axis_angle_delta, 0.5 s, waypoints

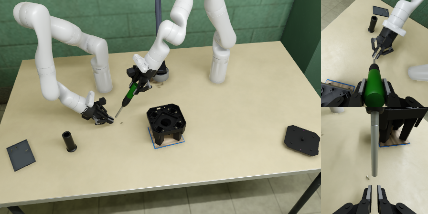R 359 -296 63, 0 69 -72, 100 0 0, 10. L 360 -153 260, -1 -51 -86, -88 -40 25, 31. Camera 1292 -143 1121, -68 7 -73, 12 99 -1

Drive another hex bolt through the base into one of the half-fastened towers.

right position: -0.9 2.5 0.2; rotation: -0.77 -0.15 0.62 32.4; gripper: 1.0
left position: 0.1 8.1 8.2; rotation: -1.00 0.01 0.03 0.2; gripper: 2.1
